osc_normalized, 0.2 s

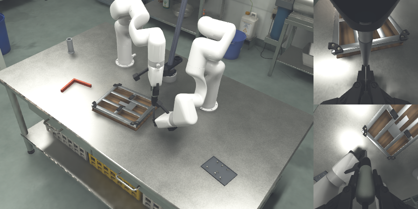R 401 204 1016, 1 0 -100, -63 -78 0, 31. L 404 229 814, -7 -77 -63, -100 9 0, 2. Camera 1370 960 1989, -60 -46 -66, -63 78 3

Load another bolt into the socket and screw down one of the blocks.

[-0.003, -0.002, 0.004, 0.007, 0.004, 0.300, 1.00, 0.000, 0.000, 0.000, 0.000, 0.000, 0.000, 1.00]
